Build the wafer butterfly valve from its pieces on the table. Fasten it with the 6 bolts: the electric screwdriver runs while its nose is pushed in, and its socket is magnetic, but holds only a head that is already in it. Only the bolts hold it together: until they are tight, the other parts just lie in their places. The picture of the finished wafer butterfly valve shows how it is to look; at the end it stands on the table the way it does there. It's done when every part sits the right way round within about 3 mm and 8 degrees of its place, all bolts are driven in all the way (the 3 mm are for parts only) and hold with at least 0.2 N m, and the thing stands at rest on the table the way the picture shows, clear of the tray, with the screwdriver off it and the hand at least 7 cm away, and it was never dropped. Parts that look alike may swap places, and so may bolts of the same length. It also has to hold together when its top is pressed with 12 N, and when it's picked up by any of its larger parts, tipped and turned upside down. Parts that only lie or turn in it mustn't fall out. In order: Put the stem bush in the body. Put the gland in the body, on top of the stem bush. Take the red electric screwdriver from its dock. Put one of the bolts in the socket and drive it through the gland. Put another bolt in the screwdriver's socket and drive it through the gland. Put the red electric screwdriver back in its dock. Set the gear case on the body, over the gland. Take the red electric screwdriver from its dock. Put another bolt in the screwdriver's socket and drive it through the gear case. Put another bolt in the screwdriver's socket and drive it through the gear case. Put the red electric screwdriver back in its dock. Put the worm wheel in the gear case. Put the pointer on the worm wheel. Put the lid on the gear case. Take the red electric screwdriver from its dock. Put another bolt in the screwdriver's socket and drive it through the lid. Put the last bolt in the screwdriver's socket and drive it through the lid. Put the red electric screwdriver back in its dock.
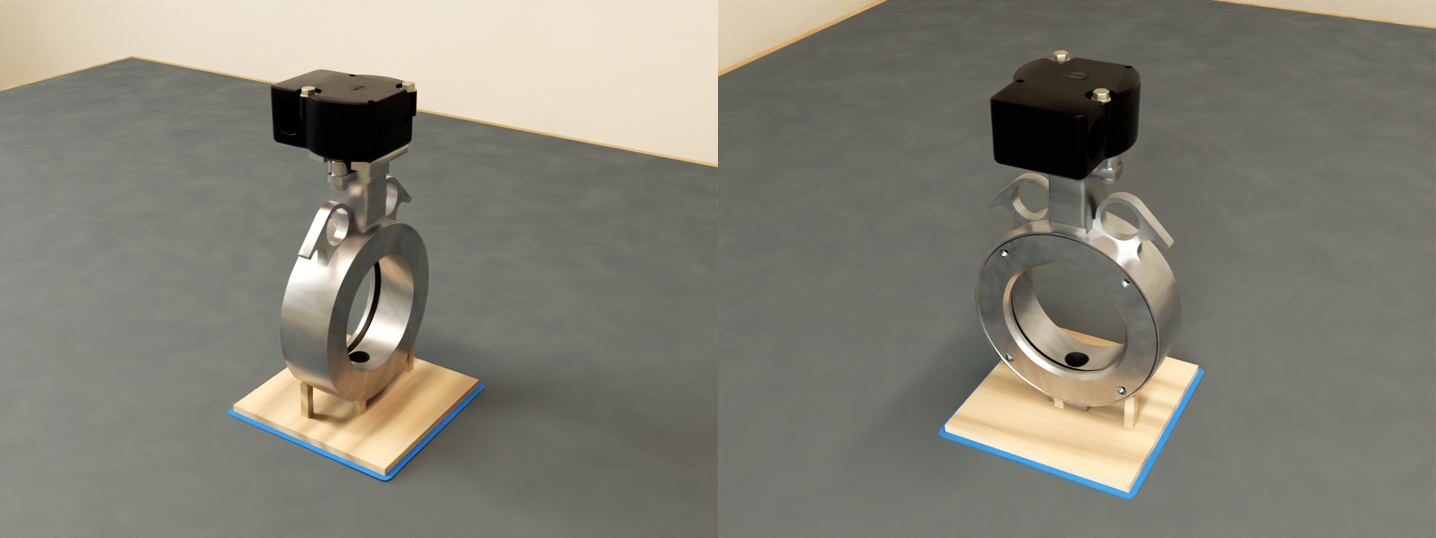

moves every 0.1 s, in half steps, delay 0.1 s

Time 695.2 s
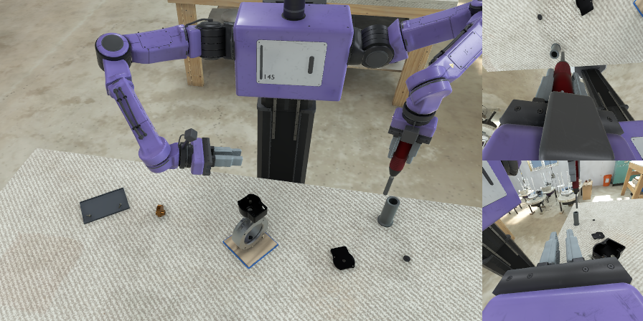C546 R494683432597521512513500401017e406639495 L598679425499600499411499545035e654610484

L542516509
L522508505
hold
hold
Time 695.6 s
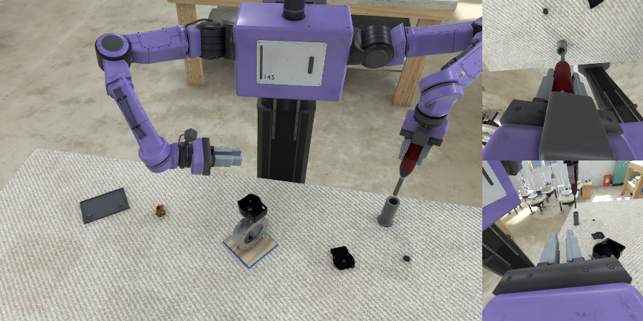C546 R494683432597521512513500401017e406639495 L605682426499600500412499547035e662628487

hold
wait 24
L500498500
L500502500
L500508500e503516497
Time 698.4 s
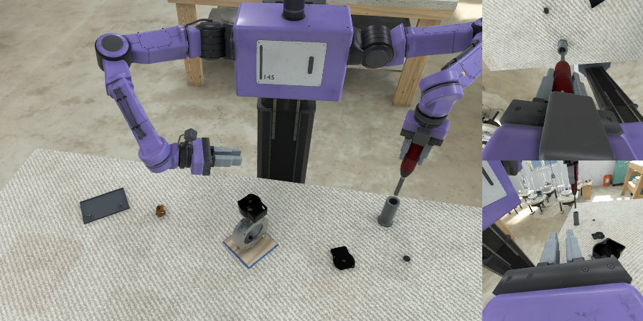C546 R494683432597521512513500401017e406639495 L605682426499600500412499547035e663628487

L500520500
L500532500e507538495
L500544500
L500556500e507544495
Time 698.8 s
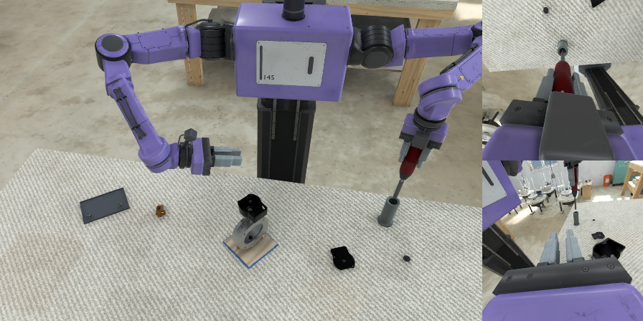C546 R494683432597521512513500401017e406639495 L605686426499600500412500547035e663633486

L500566503
L500574503
L500578503
L500580503
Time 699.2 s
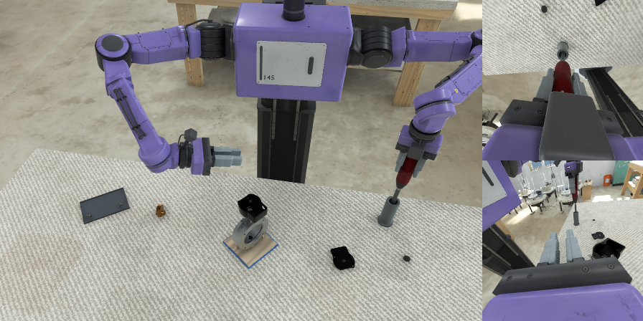C546 R494683432597521512513500401017e406639495 L605695426499600500412500547035e664637486

L500576503
L500566503
L500550503
L499532502
